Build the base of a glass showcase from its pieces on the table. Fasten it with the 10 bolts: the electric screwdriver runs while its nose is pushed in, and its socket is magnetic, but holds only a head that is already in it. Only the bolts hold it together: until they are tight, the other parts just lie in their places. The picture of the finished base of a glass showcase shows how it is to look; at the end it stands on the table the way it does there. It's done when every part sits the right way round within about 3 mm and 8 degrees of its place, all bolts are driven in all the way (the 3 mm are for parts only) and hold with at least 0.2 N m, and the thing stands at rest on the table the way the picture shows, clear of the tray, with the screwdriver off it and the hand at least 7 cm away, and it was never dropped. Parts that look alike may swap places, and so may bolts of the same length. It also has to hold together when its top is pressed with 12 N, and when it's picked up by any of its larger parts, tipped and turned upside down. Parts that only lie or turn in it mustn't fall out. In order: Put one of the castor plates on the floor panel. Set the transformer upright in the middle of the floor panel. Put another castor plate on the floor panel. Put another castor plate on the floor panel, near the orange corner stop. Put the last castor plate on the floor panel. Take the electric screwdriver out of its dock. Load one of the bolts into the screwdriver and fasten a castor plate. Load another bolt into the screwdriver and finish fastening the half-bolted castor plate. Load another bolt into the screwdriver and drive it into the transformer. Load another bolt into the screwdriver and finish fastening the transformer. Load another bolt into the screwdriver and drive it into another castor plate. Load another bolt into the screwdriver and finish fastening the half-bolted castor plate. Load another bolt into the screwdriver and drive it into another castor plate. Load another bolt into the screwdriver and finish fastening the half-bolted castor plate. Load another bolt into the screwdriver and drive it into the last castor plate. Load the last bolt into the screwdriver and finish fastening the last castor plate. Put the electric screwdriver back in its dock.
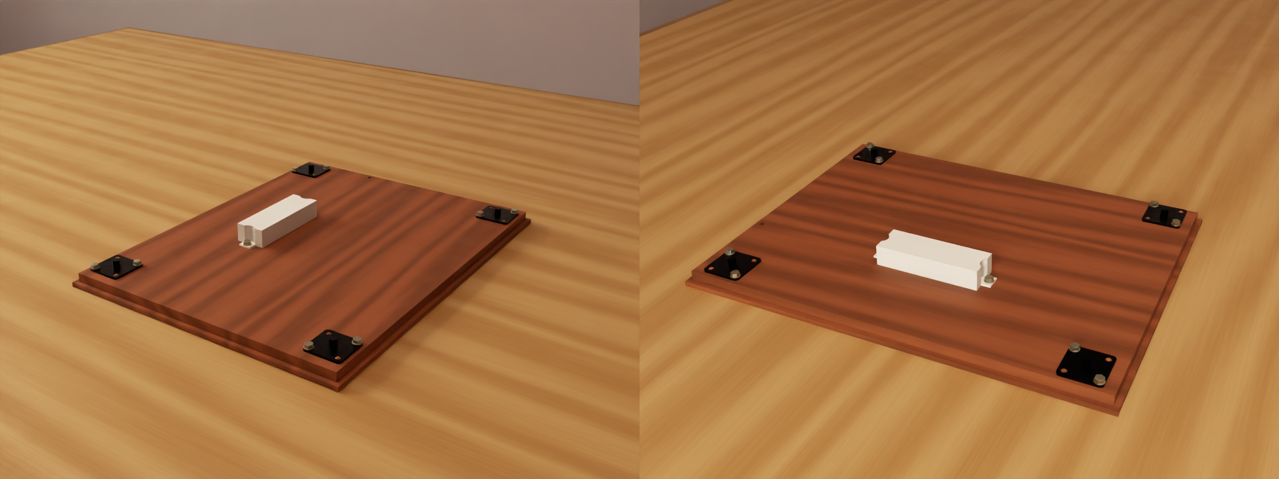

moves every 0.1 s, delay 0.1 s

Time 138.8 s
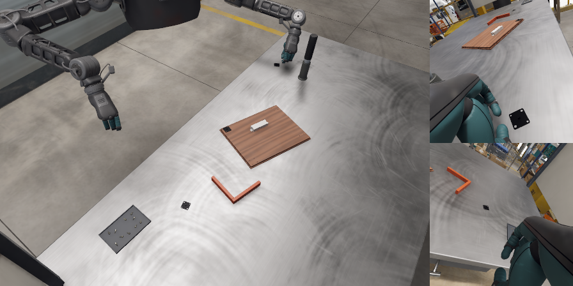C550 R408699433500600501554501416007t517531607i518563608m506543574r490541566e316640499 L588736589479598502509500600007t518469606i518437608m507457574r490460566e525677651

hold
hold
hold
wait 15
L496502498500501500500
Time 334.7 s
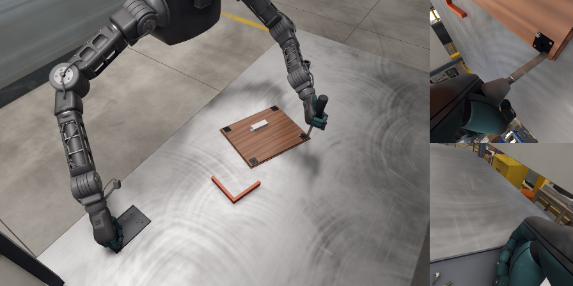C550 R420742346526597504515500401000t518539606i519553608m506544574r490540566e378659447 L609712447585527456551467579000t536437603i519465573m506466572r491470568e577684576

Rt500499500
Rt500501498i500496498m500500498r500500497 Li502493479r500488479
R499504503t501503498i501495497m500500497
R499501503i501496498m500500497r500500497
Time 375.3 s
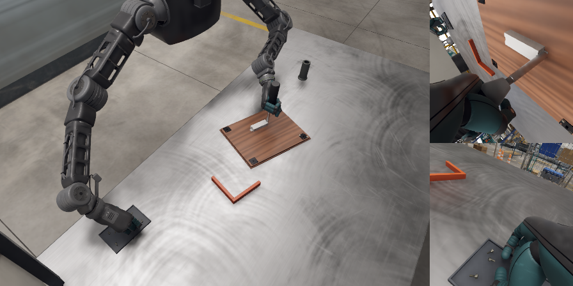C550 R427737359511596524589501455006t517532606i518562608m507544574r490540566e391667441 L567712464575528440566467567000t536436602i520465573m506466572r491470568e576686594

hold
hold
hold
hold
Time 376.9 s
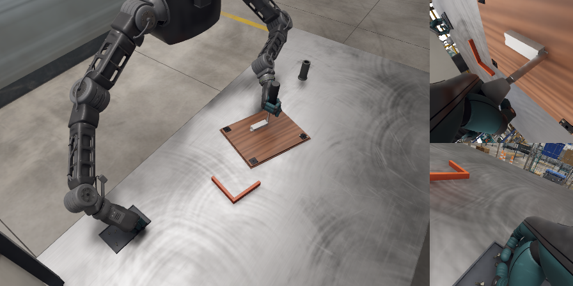C550 R431741360512596524590500457000t518537604i519556606m507544570r490540562e393669441 L567712464575528440566467567000t536436602i520466573m506466572r491470568e576686594

R500505502m500498504
R499504502m500499504
Rm500501502
Ri500502501
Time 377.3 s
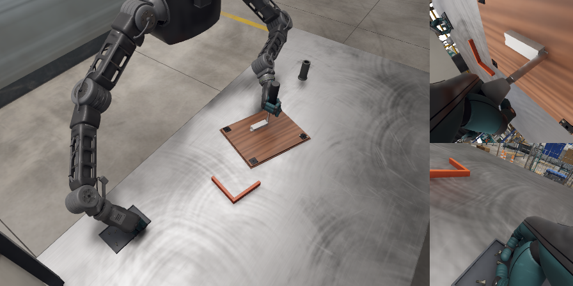C550 R431742360511596524590500457000t518536605i519558607m507542573r490540566e394670441 L567712464575528440566467567000t536436602i520466573m506466572r491470568e576686594

Rt500498502
Ri499502502
Rt499497502i499503502
Rt499497502
Rt499497502
Ri499503502
hold
Rt499503502i500497502
R499503502t500504501i501496501
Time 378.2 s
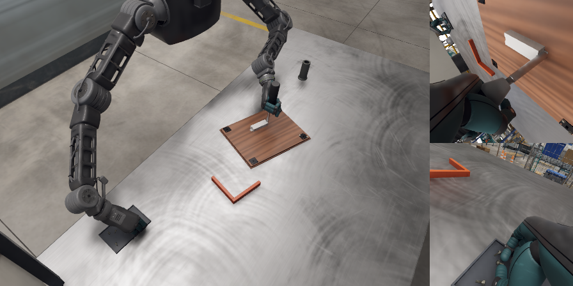C550 R431742360512596524590500457000t518535606i518558608m507543574r490540566e393670441 L567712464575528440567467567000t536436602i520466573m506466572r491470568e576686594

Ri501495500
R500504503t500503500i501495499
R500504503t500503500 L499505502499500499500
Rt500498500i499500500
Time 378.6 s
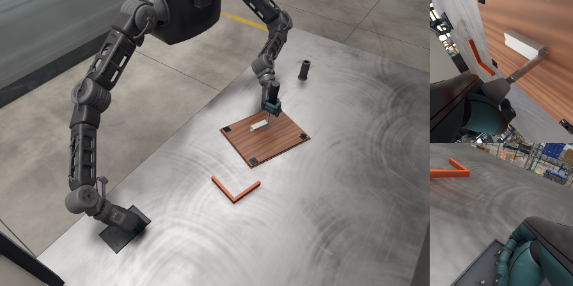C550 R431742360511597523590500457000t518540606i519553608m507543574r490540566e393670441 L567712464575528440567466567000t536436602i520466573m506466572r491470568e576686594

Rt500500499i500498499r500500499 L499506502
Rt500503498i500496498m500500497r500500497
Ri501495498
R499500503t501504498m500500497r500500497
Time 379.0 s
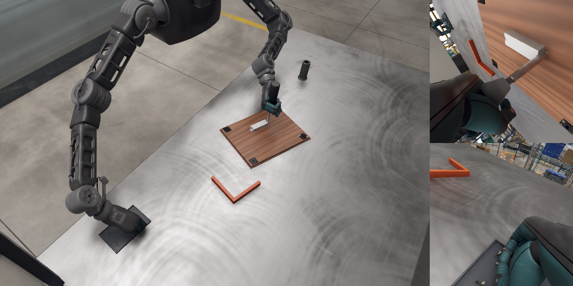C550 R431742360512597524590500457000t518539606i519552607m507544572r490540564e393670441 L567712464574528439567467567000t536436602i520466573m506466572r491470568e576686594

R499497502m500500497r500500497
R499494501m500500497
R499491500t500505497m500500497r500500497 L499506501
R499488500m500500497e491492500
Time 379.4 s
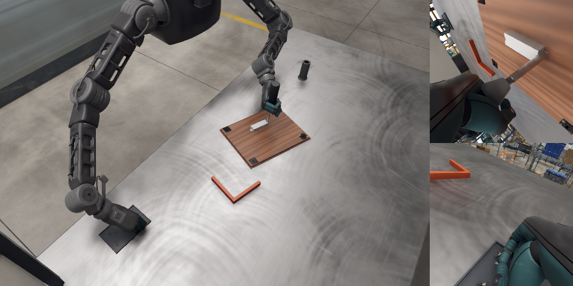C550 R431741361511596524590500457000t518539606i519552608m507544569r490540561e392670441 L567712464574528439567467567000t536436602i520466573m506466572r491470568e576686594

R500487500m500500497r500501497
R499491500m500500497
Rm500500497r500501498
Rm500501498r500501499
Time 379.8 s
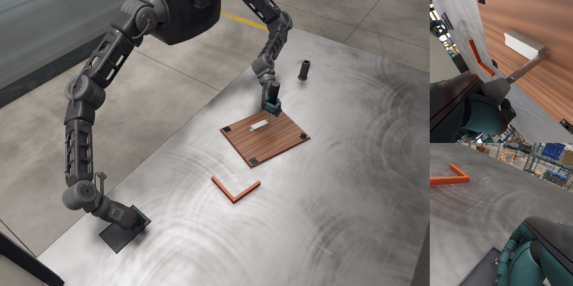C550 R431736360511596524590500457000t518539606i519552608m507544565r490541557e389667442 L567712464574528439567467566000t536436602i520466573m506466572r491470568e577686593

Ri501496497r500501499
Rm500501499r500501499
Rr500501499
Rt500505498
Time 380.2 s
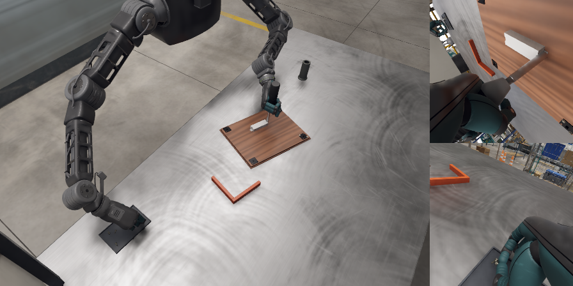C550 R431736360511596524590500457000t518539606i520552608m507545563r490542556e389667442 L567712464574528439567467567000t536436602i520466573m506466572r491470568e577686593

hold
hold
hold
hold
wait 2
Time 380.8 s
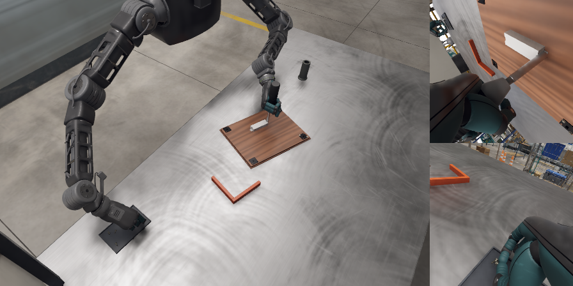C550 R431737360511596524590500457000t518539606i520552608m507545563r490543556e389667442 L567712464574528439567467567000t536436602i520466573m506466572r491470568e577686593

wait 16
Lr500488479
Lm500491481
hold
hold
hold
hold
Rt501504497
hold
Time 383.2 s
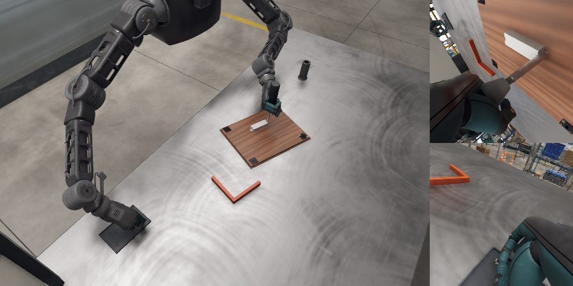C550 R431737360511596524590500457000t518539606i520552608m507545563r490543556e389667442 L567712464574528439567467567000t536436602i520466573m505466572r491470568e577686593

Rt501504498
R500499501 Li501491482
R501497501501500499500 L499505502
R504493503503500498500 L499504502
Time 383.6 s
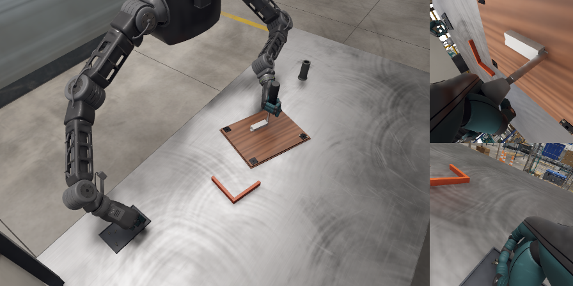C550 R432736361511596524590500457000t518539606i520552607m507545563r490543556e389667442 L567712464574528439567467567000t536436602i519466573m505466572r491470568e577686593

R509489506507500497500 L499502501
R516487510512500494500 L499501501r499488480
R526486516518500491500 L501500501499500501500
R535487522522500489500 L503501501499500504500i502491482m501490481
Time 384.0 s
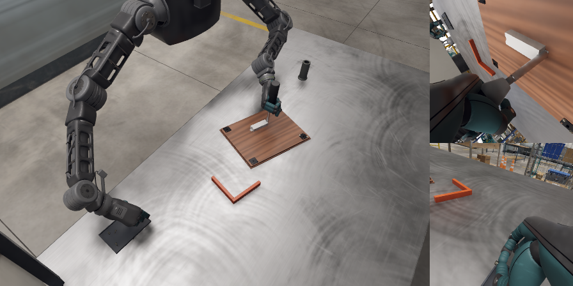C550 R437731364518591536590500457000t518539606i520552607m507545563r490543556e391667440 L567711464575527439567467567000t536436602i519466573m505466572r491470568e577686593

R540489525524499488500 L506502501500500507500
R542491526525499487500 L508503500500500509500
R544490526524500488500 L510504500499500511500
R543490527523500489500 L512506500499500514500
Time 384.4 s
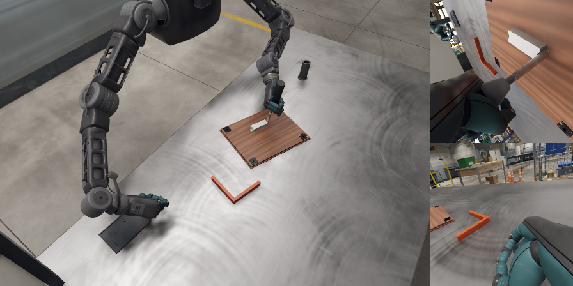C550 R455726376532569565590499457000t518539606i520552607m507545563r490543556e400672438 L570712464571535439570474567000t536436602i519466573m505466572r491470568e578684595

R541488527522500489500e514513504 L513507501500499515500
R541488527521500489500 L513507500500499515500
R541490528519500490500 L511504500499500514500
R542492530518500491500 L510499500499500512500
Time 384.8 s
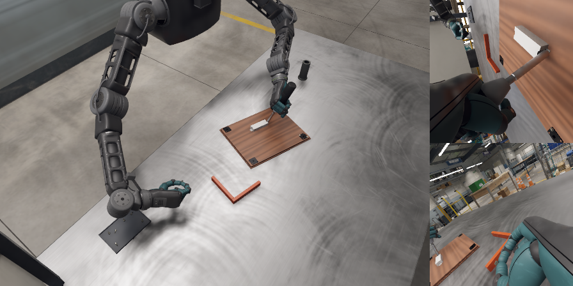C550 R473720388540540582590498457000t518539606i520552607m507545563r490543556e407678439 L575716465563549440573489567000t536436602i520466573m505466572r491470568e581681597

R543491529517500492500 L507491498499500509500
R544491527516500492500 L504483496500499506500
R545490526515500492500 L500476493501498501500
R545491527514500493500e514516513 L497470489501497498500
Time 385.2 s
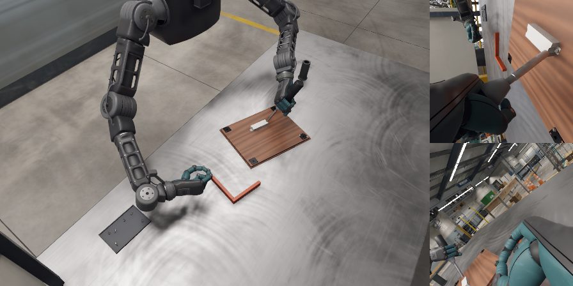C550 R491715401543514589590498457000t518539606i520552607m507545563r490543556e412686445 L577712464558554439573497568000t537436602i520466573m505466572r491470568e584677597

R543490528513500494500 L493467486501496495500
R543489530512500494500 L493466484501495492500
R544489532510500494500 L491464481501495491500
R545489533509500495500 L491462480501494491500
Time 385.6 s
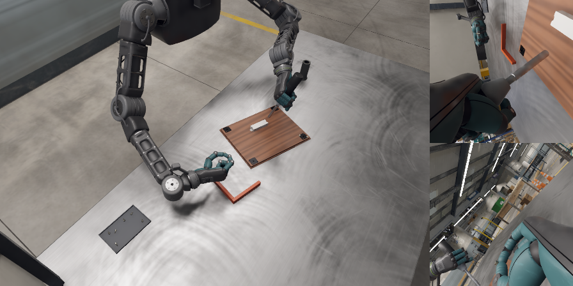C550 R510710413543494590590498457000t518539606i520552607m507545563r490543556e418693451 L575698458566549443569490572000t537436602i520466573m506466572r491470568e584677589

R545491532508501496500e514513515 L491461479501494490500
R543491531507501497500 L491462480501494490500
R541491529506500498500 L490463480502494491500
R541489528505500498500 L488464480502494491500
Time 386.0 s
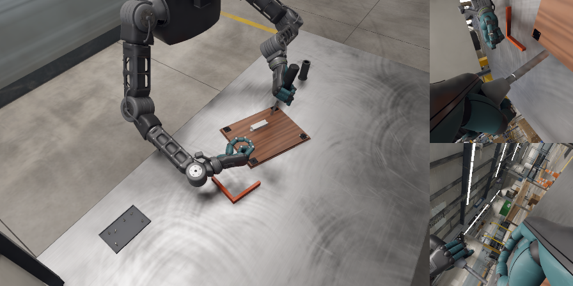C550 R528705427542481589590498457000t518539606i520552607m507545563r490543556e424699457 L572682450577539450560480578000t537436602i520466573m506466572r491470568e583675574

R541488527503500498500 L488464481502495491500
R538489527502500499500 L489465482502495491500
R532491528 L492470486502495493500
R525492527501500500500e507505508 L493477489502496495500
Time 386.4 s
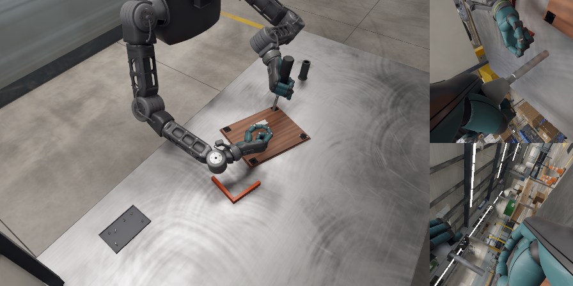C550 R545700439541476588590498457000t518539606i520552607m507545563r490543556e433702462 L568667442586529457550471581000t537436602i520466573m506466572r491470568e580670558

R517493524 L496485492501498496500
R512493519 L497491494501499498500
R508494513500501500500 L499495497
R506496508
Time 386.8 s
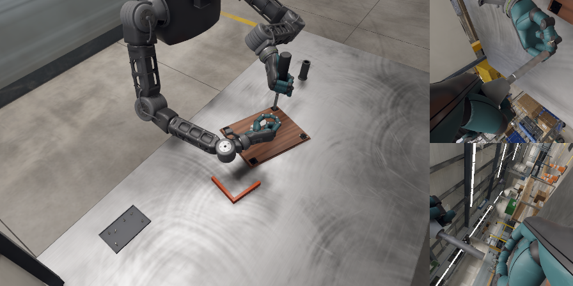C550 R552697448541475588590498457000t518539606i520552607m507545563r490543556e435704465 L566661439588525460546467582000t537436602i520466573m506466572r491470568e578666550

hold
hold
hold
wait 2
Ri500496498
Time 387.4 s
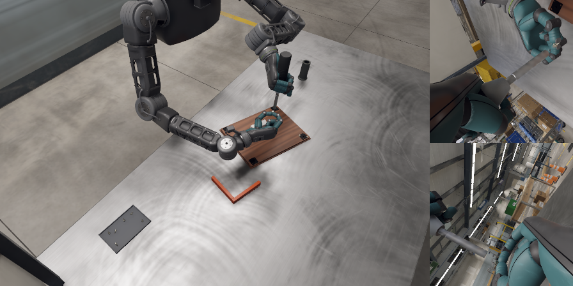C550 R553696450542475588590498457000t518539606i520552607m507545563r490543556e436704466 L566661439588525460546467582000t537436602i520466573m506466572r491470568e578666550

hold
Li501491483
hold
hold
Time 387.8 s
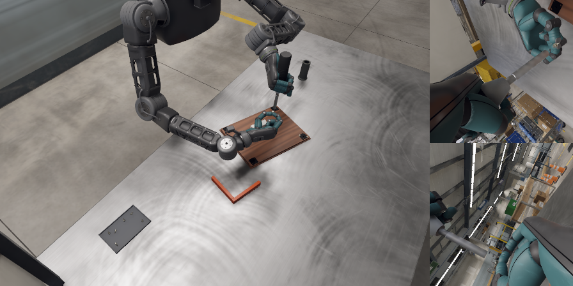C550 R553697450542475588590498457000t518539606i519552608m507545563r490543556e436704466 L566661439588525460546467582000t537437603i520466573m506466572r491470568e578666550

Lr500488480
Lt497490495i502491483
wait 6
Lr499488480
hold
L500501500500499500500
L500504501500498500500t497489493
L500506502500497501500
L500507503500496501500
L500506503501496501500
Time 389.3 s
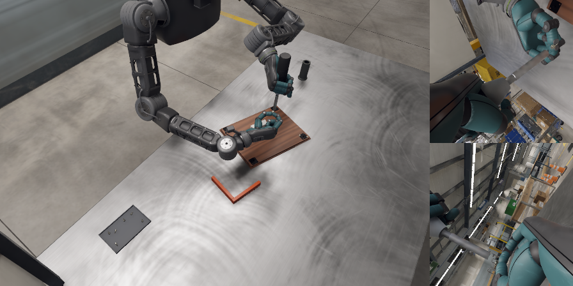C550 R553697450542475588590498457000t518539606i519552608m507545563r490543556e436704466 L566663440590524463544467584000t537436603i520466573m506466572r491470568e578666550

R500499500 L500504502501497501500
L500502501
hold
Rt501505497 L500499500
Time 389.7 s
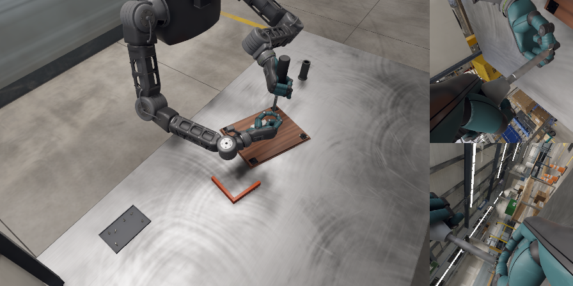C550 R553696450542475588590498457000t518539606i519552608m507545563r490543556e435704466 L566665441591525467540467585000t537436603i520466573m506466572r491470568e577668550

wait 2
Lt498489493
hold
Lm500490481
hold
L499501500
L499503501i501491483
L499504500
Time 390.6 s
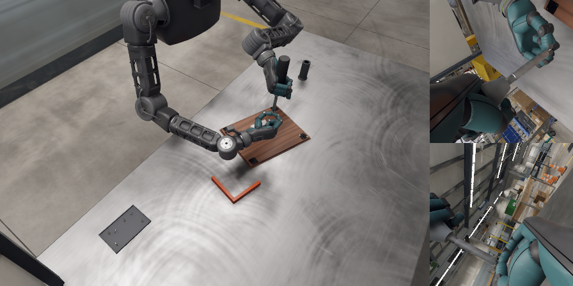C550 R553696450542475588590498457000t518539606i519552608m507545563r490543556e435704466 L566665441591524467540467585000t537436603i520466573m505466572r491470568e577668550

L500504499
Lr499488480
L500501500
hold
hold
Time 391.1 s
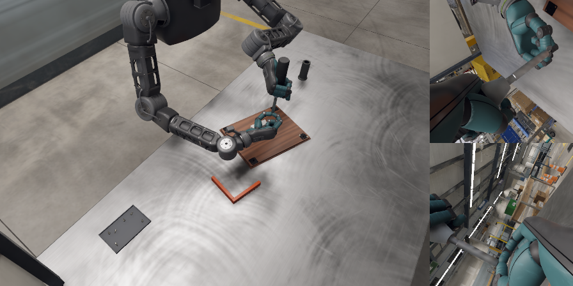C550 R553697450542475587590498457000t518539606i519552608m507545563r490543556e435704466 L566666441591525466541467585000t537436603i519466573m505466572r491470568e577668550

hold
Rt501504498
R501499499t501503498i501497498 Lt497490493
hold
R501500499m500500501r500500501
R501501499i500498499 Lt497490494
R501502499t500503499m500500502r500500502
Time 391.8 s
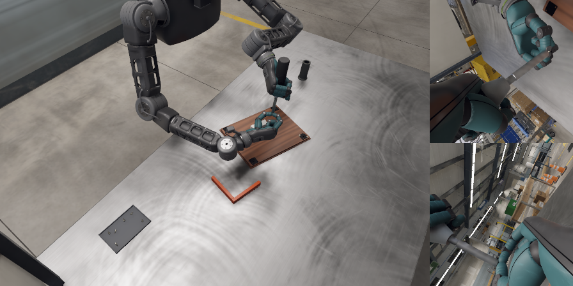C550 R553697449542475587590498457000t518539606i520552607m507545563r490543556e436704466 L566667441591525467540467585000t537436602i519466573m505466572r491470568e577668550

R501504500r500499501
R501505500r500499501
R501506500m500499501
R501506500r500500501 Li502491483
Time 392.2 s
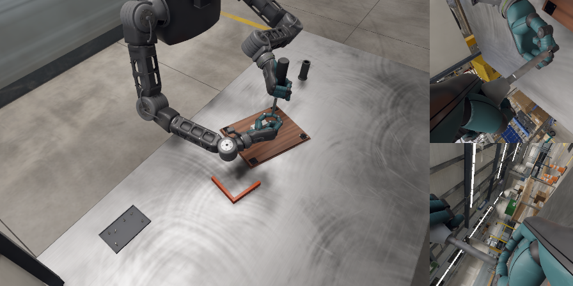C550 R553698449542475587590498457000t518539606i519552608m507545565r490542558e436705467 L566667441591524467540466585000t537436602i519466573m505466572r491470568e577669550

R500505500
R500504499i500498499
R500502499t500502499
hold
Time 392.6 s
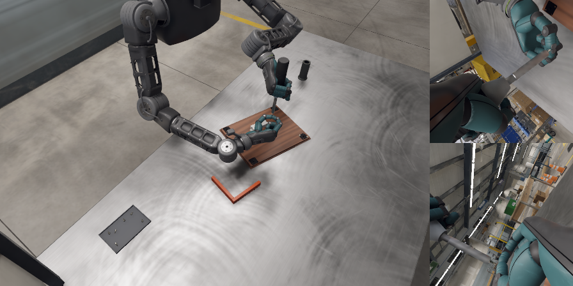C550 R553700449542475588590498457000t518540606i519551607m507544565r490542558e437705467 L566667441591524466540467585000t537436602i520466573m505466572r491470568e577669550

Lt497490494m501490481
Rm499500501
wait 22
Lm500490481
hold
Li501491484
hold
hold
R500500499
R498501496
R496502491 L499500500500501501500
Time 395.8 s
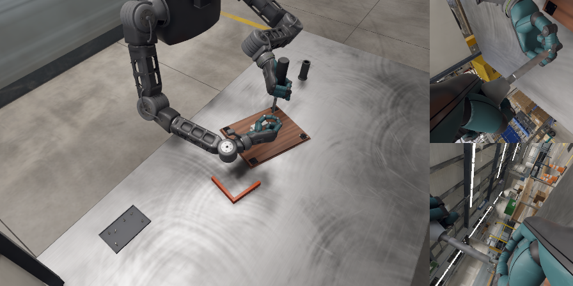C550 R553700449542475588590498457000t518540606i519551607m506544566r490542558e437705467 L566667441591524466540467585000t537436602i519466573m505466572r491470568e577668550

R492505485499500500500 L498502501500502501500
R487506480497500501500 L497503502500503501500
R479508476493501504500 L497503503500504501500i502491483
R471507473489503506500r500500501e473490483 L495504503500505501500
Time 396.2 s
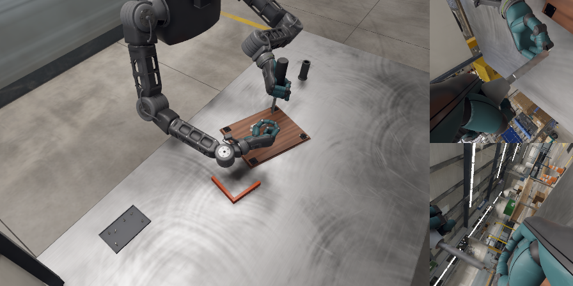C550 R550702444542477588590498457000t518540606i519551607m506544566r490542558e436704465 L565668441590525464543467584000t537436602i519466573m505466572r491470568e577669551

R464505472484504509500t500501500i500501500m500500502r500499503 L493506504501506501500
R459501472480505511500t500498500i499505501m500500505r500499505 L492508504501507500500
R456499474479506512500t500497501i499506501m500500504r500499505 L493510504500508500500
R454499476479507513500t500496501i499506501r500499505 L492512504500508501500
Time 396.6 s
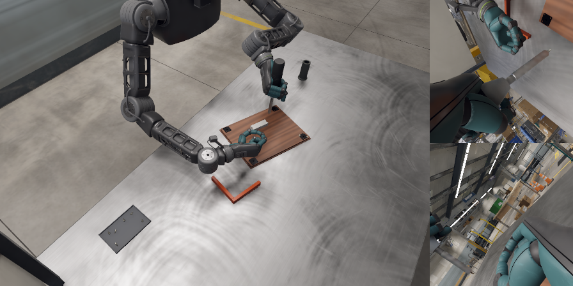C550 R536705432548502588588499452000t518540606i519552607m506544568r490541561e422698457 L563670443587524457550466580000t537436602i520466573m505466572r491470568e579670555

R453501477480509513500m500500502r500499503 L491515506501509501500
R453502477481510513500t500497500m500500502 L490516507501509501500t496490494
R453503476482510514500i500501500m500500502e448465495 L491517508500509501500
R453504475484511514500t500498500i500502500m500500502 L491517507500509501500
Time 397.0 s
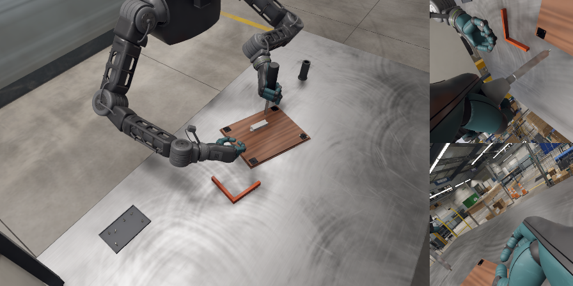C550 R516707421555537575581499441000t518536607i518558608m506544572r490540566e399688454 L558676445580525446559466573000t537436602i520466573m505466572r491470568e580673562

R453506475485513513500m500500502 L490517506500508501500t497490494
R453508477487514513500t500498500 L489518507501507501500
R453508479488514514500 L490519507501507501500
R454508478489515514500t500498500i500502500 L491518506501506501500
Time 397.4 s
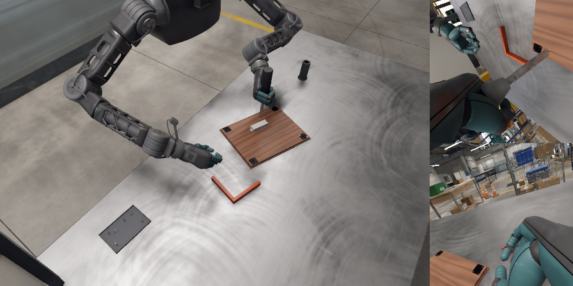C550 R499710411557560556571500429002t517534607i518560608m506544574r490540566e379672454 L554683447574525438567467567000t536436603i520466573m505466572r491470568e581675568

R455509477491516513500 L491517506501505501500
R455510476493518512500 L491516507501504500500m501490481
R456513477494519512500t500499500 L491517507501504500500
R456516477495520513500 L492515505500503501500
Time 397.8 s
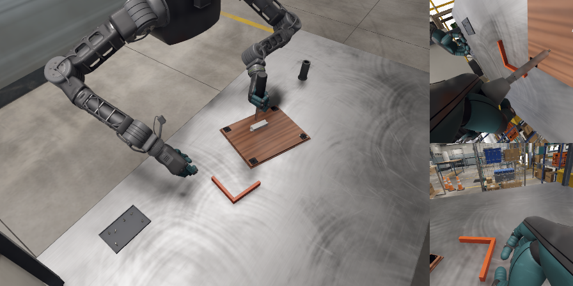C550 R477715400553579531550500413005t517532606i518562608m506544574r490540566e368661460 L550692450568525431573467560000t536436603i520466573m505466572r491470568e581678573

R456516476496521512500 L493513504500503501500
R456515475497523511500 L494513503
R455517476498524511500 L495512502
R456519475499524510500 L495512502501501501500
